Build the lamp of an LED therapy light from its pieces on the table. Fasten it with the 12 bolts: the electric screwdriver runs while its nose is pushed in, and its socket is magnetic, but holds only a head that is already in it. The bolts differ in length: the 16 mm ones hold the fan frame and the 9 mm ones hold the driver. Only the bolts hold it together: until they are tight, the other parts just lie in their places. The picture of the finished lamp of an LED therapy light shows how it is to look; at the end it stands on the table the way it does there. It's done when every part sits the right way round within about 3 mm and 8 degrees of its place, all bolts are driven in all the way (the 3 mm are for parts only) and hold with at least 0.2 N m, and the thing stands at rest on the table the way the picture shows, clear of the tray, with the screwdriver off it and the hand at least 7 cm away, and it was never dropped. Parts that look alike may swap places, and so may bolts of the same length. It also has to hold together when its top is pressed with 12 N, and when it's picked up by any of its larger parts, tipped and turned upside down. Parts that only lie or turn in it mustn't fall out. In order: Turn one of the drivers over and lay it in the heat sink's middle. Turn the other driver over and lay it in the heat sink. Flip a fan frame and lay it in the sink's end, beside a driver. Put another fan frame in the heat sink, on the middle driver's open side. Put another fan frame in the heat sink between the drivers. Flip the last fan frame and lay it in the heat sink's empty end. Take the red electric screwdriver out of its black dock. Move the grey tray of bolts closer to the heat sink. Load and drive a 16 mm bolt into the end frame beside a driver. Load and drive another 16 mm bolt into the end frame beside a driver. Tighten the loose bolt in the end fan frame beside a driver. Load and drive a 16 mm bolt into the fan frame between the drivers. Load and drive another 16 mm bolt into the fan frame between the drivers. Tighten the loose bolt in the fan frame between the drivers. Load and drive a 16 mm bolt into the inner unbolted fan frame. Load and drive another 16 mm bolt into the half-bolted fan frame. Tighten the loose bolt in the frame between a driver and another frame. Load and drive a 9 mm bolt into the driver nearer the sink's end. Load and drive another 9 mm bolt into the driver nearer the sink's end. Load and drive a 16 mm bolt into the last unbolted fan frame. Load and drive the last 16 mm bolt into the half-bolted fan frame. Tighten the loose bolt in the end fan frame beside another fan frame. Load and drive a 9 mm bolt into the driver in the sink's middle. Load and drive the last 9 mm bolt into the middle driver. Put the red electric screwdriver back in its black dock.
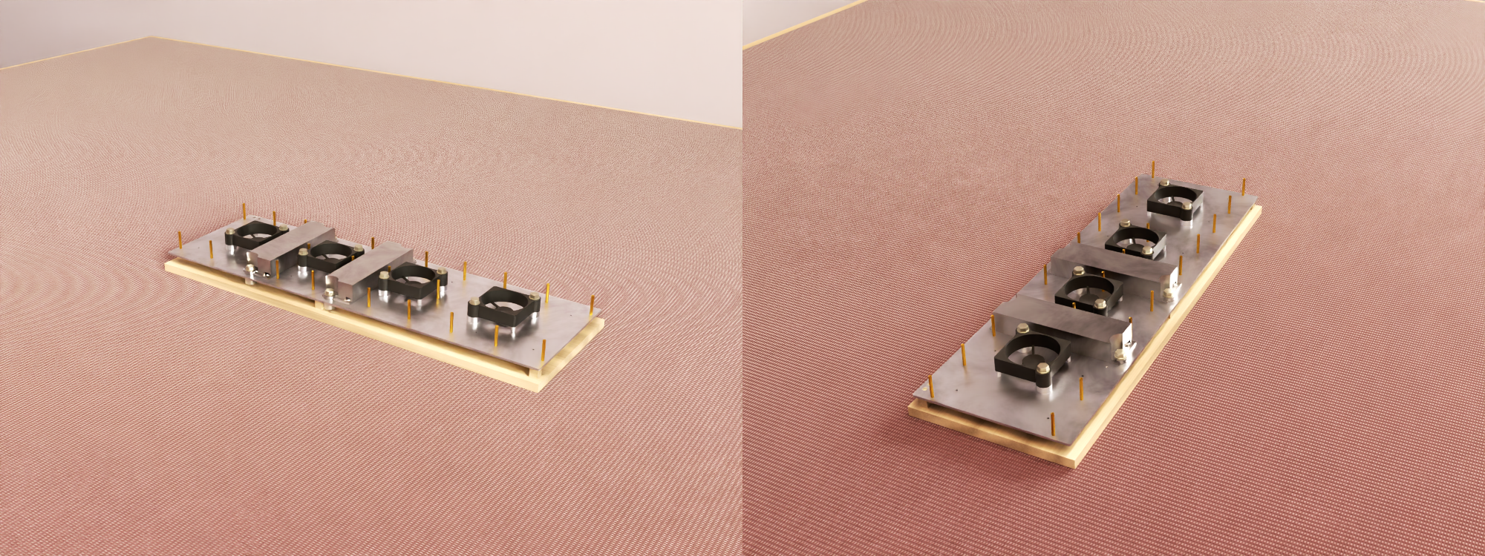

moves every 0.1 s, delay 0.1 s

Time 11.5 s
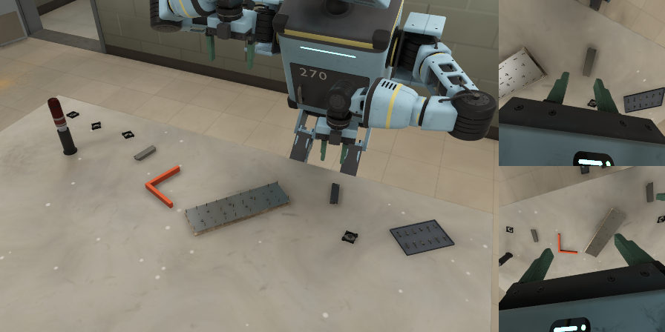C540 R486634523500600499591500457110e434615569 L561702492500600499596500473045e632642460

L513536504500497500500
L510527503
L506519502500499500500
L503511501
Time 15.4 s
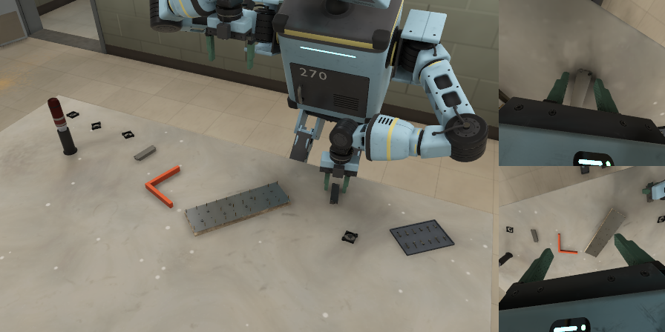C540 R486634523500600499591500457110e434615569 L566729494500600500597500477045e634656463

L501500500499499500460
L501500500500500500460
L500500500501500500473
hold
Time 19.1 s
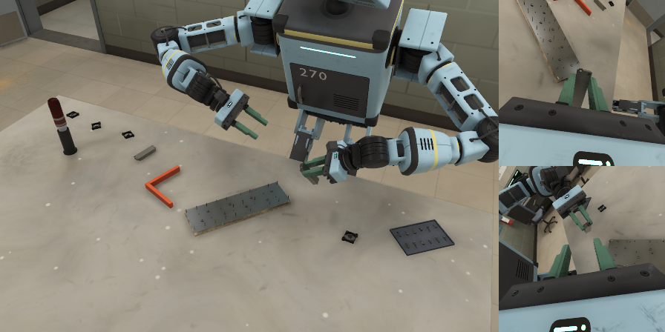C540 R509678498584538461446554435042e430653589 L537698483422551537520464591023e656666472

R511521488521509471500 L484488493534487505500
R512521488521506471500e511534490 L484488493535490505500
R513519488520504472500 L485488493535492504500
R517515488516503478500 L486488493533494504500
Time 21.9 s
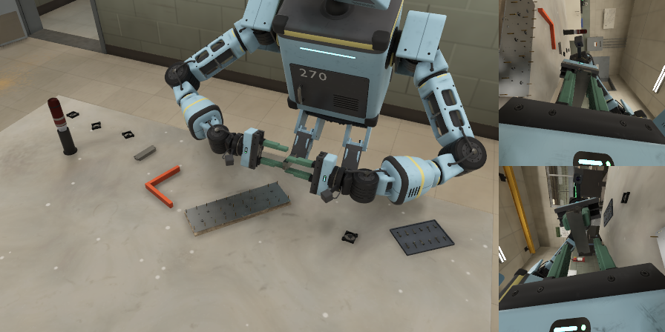C540 R526691487590500457488596476042e440676577 L524688477410501543511404524023e647684479

R507500497
R504500498
R502500498
hold
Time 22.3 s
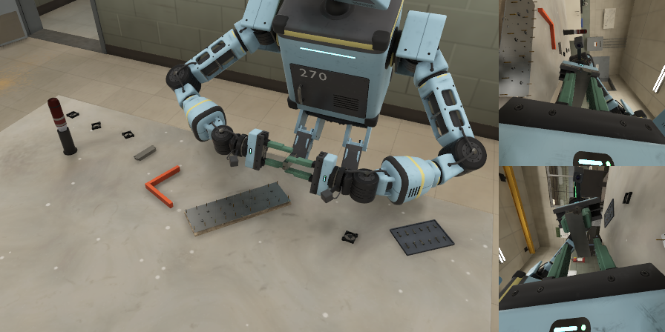C540 R529691486590500457488596476042e441677575 L524688477410501543511404524023e647684479

hold
R500500500500500501460
R500500500500500501460
R500500500500500500466
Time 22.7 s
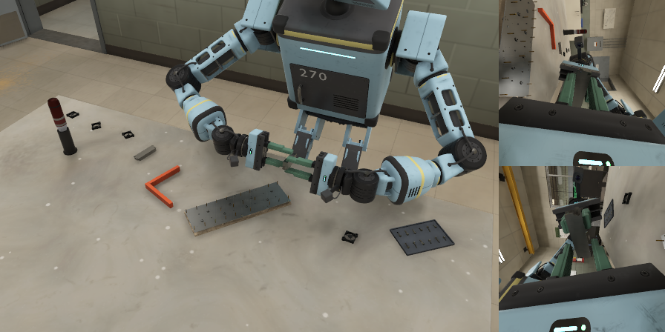C540 R529691485590501457488596476024e441676575 L524688477410501543511404524023e647684479

hold
hold
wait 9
L500500500500500500522
hold
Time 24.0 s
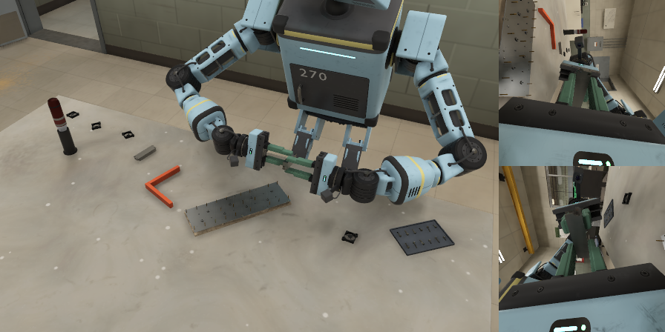C540 R529691485590501457488596476023e441676575 L524688477410501543511404524023e647684479

hold
hold
R499500501 L501500500
R493500503500500501500 L506500497
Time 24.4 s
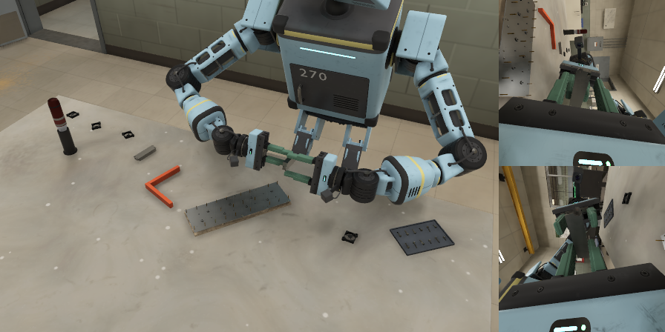C540 R528691486590501457488596476023e441676575 L524688477410501543511404524045e647684479

R486501505500500503500 L513501494
R482506502501499512500 L520502492499500498500
R481514498502498523500 L525503491498500495500
R479518494502497529500e484448482 L532506490495500488500
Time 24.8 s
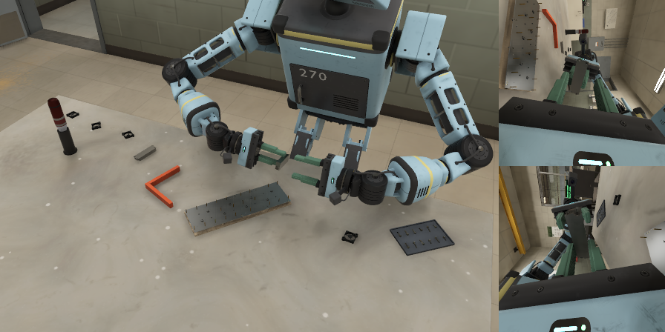C540 R521694486589518459471593477023e436667575 L532689474410505543507404526045e653681479

R478520493503497531500 L538510492491500481500
R477519493503496532500 L544512493488500476500
R476517494504494532500 L547513493488500473500
R475517494505493532500 L549515492488500472500
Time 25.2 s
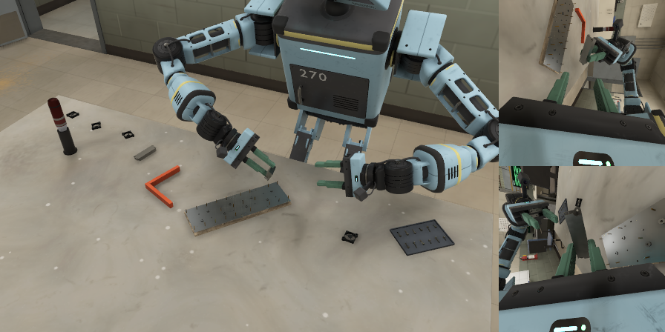C540 R511702484574558466434571477023e434644565 L551694471417541539476412540045e668663477

R476517494505492532500 L550515491487501472500
R476516495506491531500 L551515490487501472500e517468504
R474515495507491530500 L551514489487500472500
R474515495508490530500 L552512489487500472500
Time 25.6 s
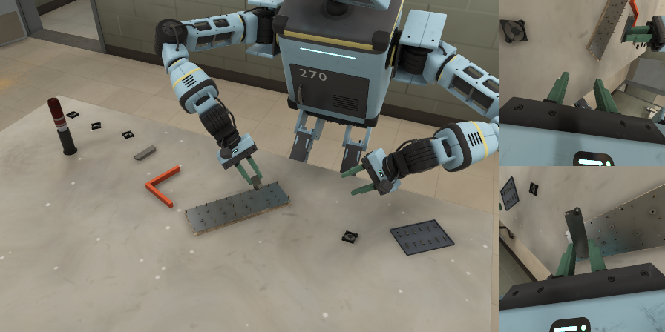C540 R500709481543588480411537472023e441626552 L573700466442577527444438555045e676649479

R475514495509489529500 L553512490487501471500
R477512495510490527500e527490470 L552511490488501472500
R479512497510491523500e523501474 L549511491488500474500
R487511498507493515500e514507483 L543508492489500477500
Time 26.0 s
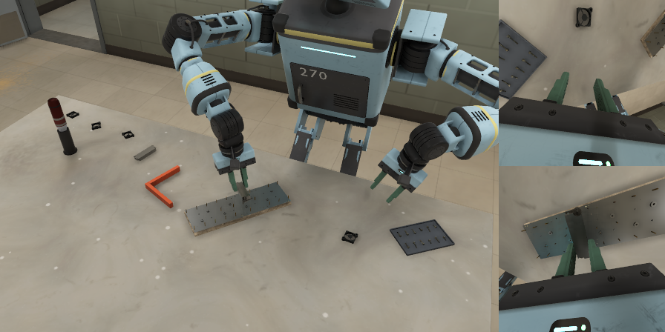C540 R489714479507600496408505462023e452621539 L595705461477597510426476563045e680643481

R495512501504496507500 L536507495492501480500e501498500
R500505500e501507498 L525501495494501486500
R501504499500499501500 L516501496496501491500
R500508503 L509505499499500494500
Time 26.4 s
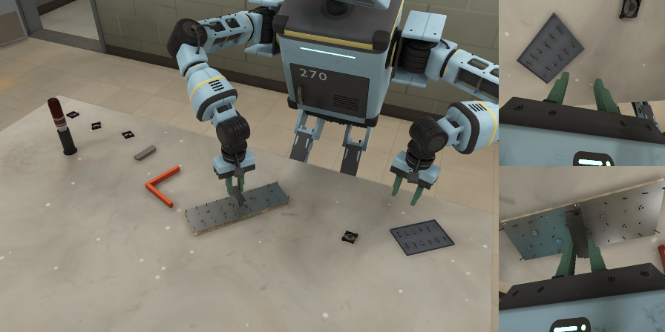C540 R487718479500600500409500459023e453625537 L607707459499600500424499565045e681643482

L503500499
hold
R501501500
hold
hold
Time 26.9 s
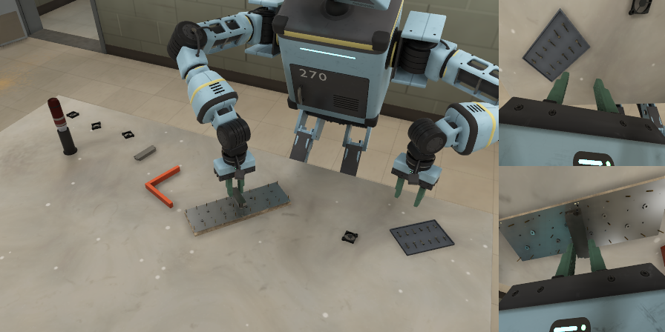C540 R488719479500600500409500458023e454625536 L608707459501600500423501564045e681643481

hold
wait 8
R500502499
R500505499500501500500
R500506499
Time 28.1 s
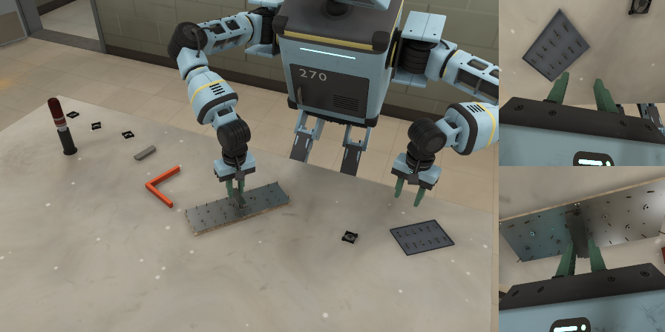C540 R488720479500600500409500459023e454626536 L608707459501600500424501564045e681643481

R500505499
R500505499
R500506500
R500506500
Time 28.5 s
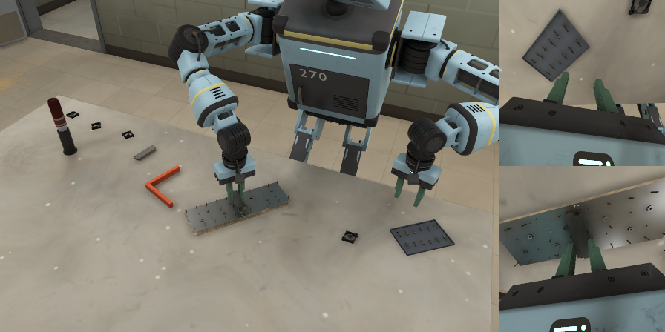C540 R488722478500600500409500459023e454627535 L608707459501600500424501564045e681643481

R500506500
R500505500
R501505499
R501505499
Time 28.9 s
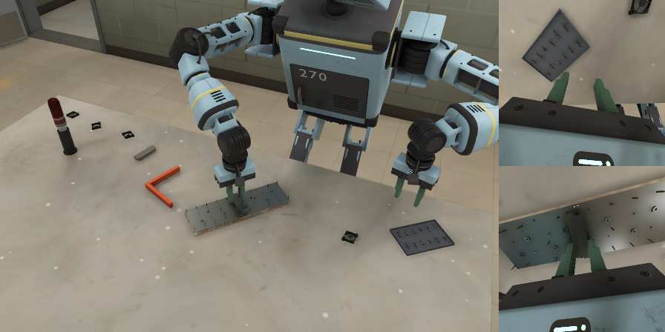C540 R488725478500600500409500459023e455629535 L608707459501600500424501564045e681643481

R500505500
hold
hold
hold
hold
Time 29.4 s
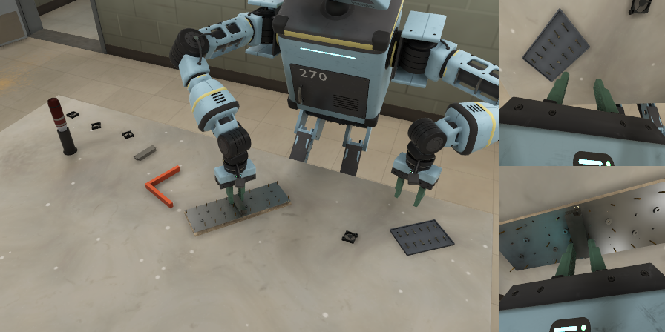C540 R488725478500600500409500459023e455629535 L608707459501600500424501564045e681643481

R500500500
hold
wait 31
R500501500500500500515
R500501500500500500507
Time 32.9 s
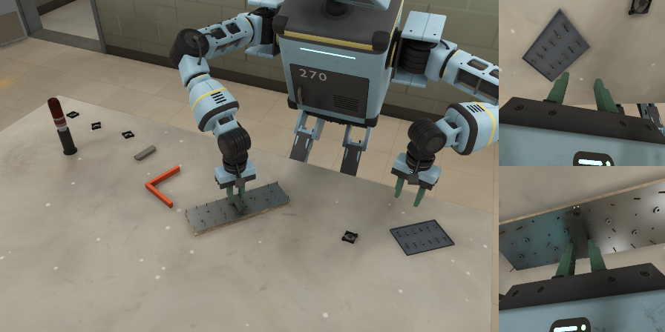C540 R488725478500600500409500459024e455629535 L608707459501600500424501564045e681643481

R500500500
R500494500
R501486500500500500515
R498482504500504500500
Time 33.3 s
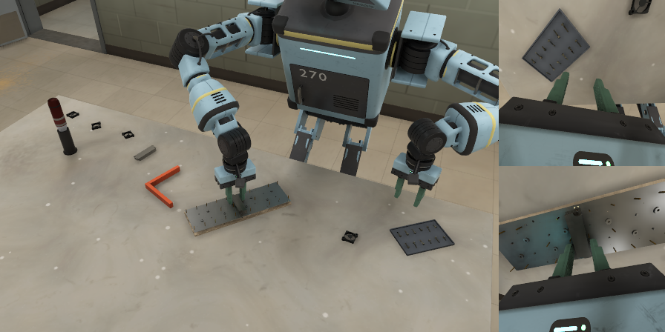C540 R488724478500600500409500459030e454628535 L608707459501600500424501564045e681643481

R495482509500509500500
R488488518500518500500
R481495526500527500500e477498525
R476500532500533500500e472505532 Le500500500
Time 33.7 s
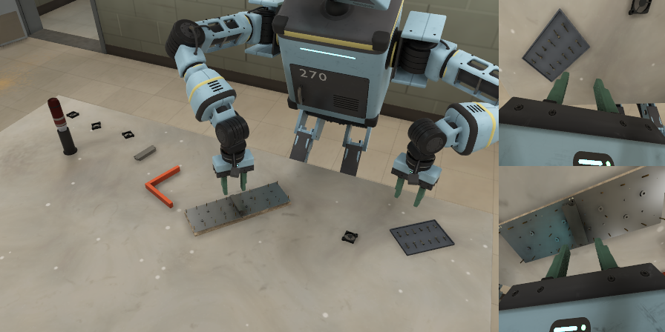C540 R484717484499600500402499478045e448624543 L608707459501600500424501564045e681643481

R475501535500536500500e472509537
R475499533500536500500 Le499497500
R477505534501534500500
R481502529501529500500e482509532
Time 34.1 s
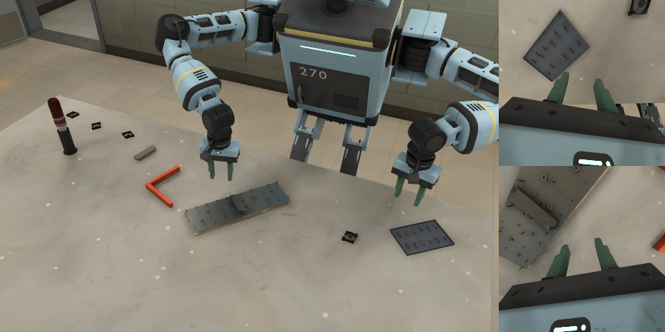C540 R474718499500600500405500530045e437627558 L608707459501600500424501564045e681643481

R484497521500524501500 Le500499500
R488500517500518500500e491504520
R491499510500512500500 Le500497500
R496503508501506500500e497504508
